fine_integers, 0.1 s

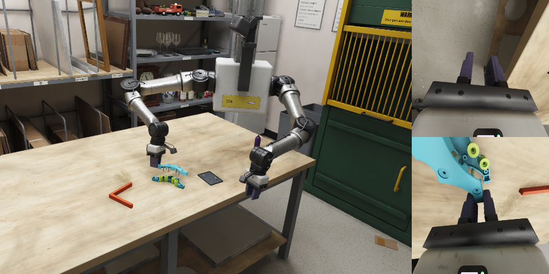R 415 -424 74, 16 -6 -99, 91 -37 17, 15. L 644 19 81, 9 -11 -99, -80 -59 -1, 27. Base. Camera 1827 -230 834, -92 3 -39, 0 100 7
41516,-42396,7445,24859,16780,1492,1484,64359,1898,8086,27499,-13902,1952,2725,0,0,0

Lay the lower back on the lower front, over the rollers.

43000,-43021,7245,24841,16780,1514,26,64383,1900,8121,27498,-13901,1952,2725,-2,-1,-1
